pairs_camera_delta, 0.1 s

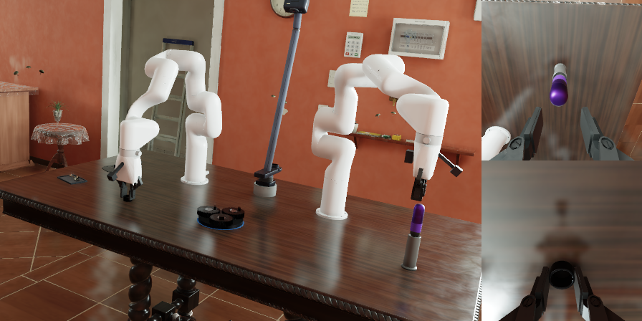R -441 124 1972, -9 97 23, -87 -19 45, 33. L 541 92 1531, -9 97 23, -45 17 -88, 52. Camera 649, 9 -97 -23

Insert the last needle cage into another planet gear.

R: position x=+1 y=-5 z=-1 rotation rx=+0.0 ry=-0.1 rz=+0.0 grip=-33 | L: position x=+0 y=+0 z=+0
